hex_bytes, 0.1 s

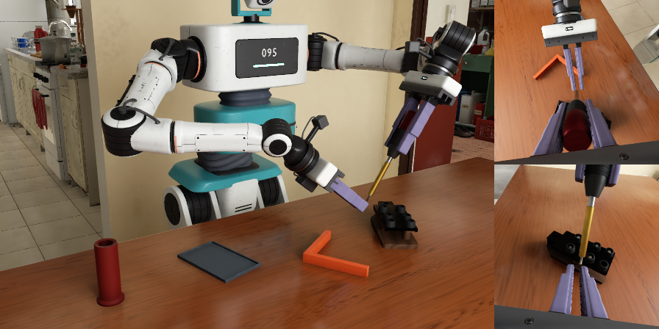R 245 398 1027, 72 64 26, 34 0 -94, 12. L 327 272 1053, -47 87 -17, -35 0 94, 32. Base. Camera 480, 0 29 96, 100 0 0

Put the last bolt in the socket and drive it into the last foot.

8297E47F2800800800F2987078280E8086AC7E9D3F800800800
